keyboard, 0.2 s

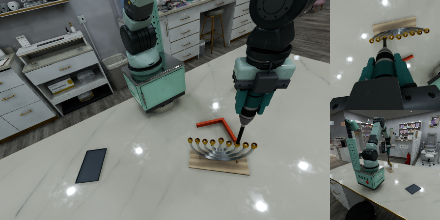R 170 279 274, 0 100 0, -98 0 20, 37. Camera 1330, -10 68 72, 99 15 0

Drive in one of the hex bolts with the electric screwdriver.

> w1 x17
